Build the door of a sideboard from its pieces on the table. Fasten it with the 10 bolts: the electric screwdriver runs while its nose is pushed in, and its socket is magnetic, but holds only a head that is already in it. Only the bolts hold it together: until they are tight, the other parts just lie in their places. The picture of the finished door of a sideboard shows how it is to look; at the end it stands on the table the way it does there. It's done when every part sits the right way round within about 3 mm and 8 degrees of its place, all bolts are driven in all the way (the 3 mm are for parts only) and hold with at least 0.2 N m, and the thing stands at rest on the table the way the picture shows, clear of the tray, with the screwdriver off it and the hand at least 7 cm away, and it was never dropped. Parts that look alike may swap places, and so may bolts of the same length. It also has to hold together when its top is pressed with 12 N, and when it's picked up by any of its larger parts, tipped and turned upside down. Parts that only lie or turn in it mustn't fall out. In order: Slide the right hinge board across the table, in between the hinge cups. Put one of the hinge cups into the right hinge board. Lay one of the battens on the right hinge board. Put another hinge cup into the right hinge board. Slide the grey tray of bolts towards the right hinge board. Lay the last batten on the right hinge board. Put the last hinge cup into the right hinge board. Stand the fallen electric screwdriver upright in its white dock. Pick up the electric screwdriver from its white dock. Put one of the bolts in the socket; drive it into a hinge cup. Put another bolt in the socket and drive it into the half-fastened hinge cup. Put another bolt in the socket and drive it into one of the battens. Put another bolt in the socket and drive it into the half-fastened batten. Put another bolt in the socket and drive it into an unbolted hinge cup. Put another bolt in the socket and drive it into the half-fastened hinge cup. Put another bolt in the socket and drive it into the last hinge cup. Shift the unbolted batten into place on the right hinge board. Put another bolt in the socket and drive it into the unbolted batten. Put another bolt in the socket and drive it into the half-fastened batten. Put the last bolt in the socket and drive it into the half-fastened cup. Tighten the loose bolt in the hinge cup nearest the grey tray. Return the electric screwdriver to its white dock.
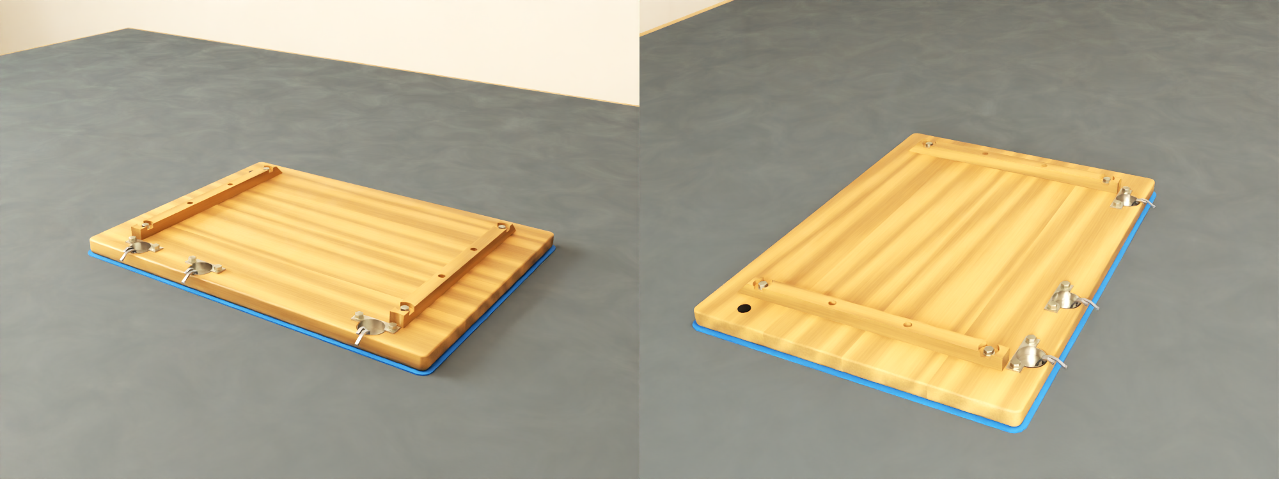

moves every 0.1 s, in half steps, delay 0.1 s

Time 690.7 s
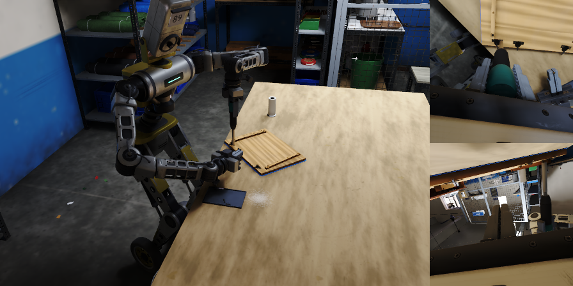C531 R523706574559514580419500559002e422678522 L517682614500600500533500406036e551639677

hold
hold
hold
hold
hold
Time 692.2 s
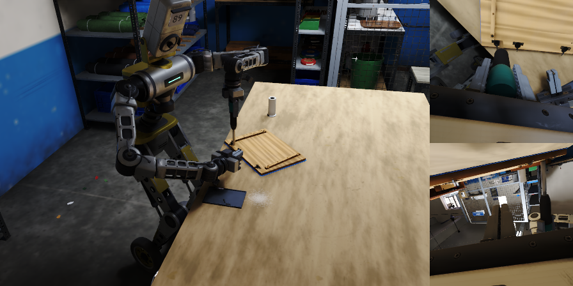C531 R523706574559514580419500559002e422678522 L518682614501600500533499406036e551639677

hold
hold
L500508500
hold
hold
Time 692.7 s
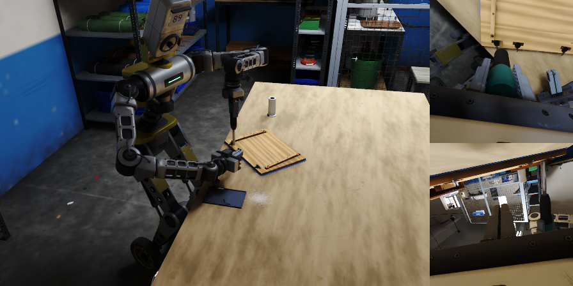C531 R523706574559514580419500559002e422678522 L518683614501600500533500406036e551639677

L500508500
hold
L500508500
hold
hold
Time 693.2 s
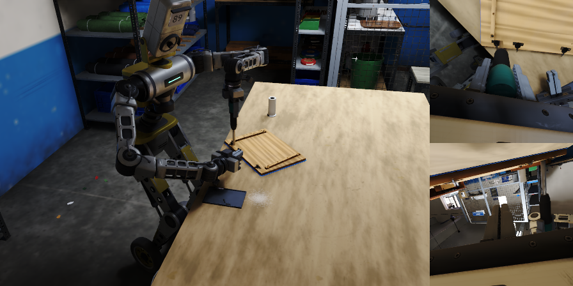C531 R523706574559514580419500559002e422678522 L518683614500600500534500406036e551640677

L500510500
hold
L500508500
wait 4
L500506500
L500502500
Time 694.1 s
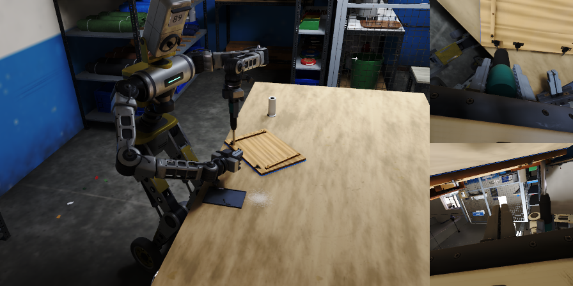C531 R523706574559514580419500559002e422678522 L518683614500600500533500406036e551640677

L500500500
L500494500
L499488502
L498478499500502500500
L500466497500504500500
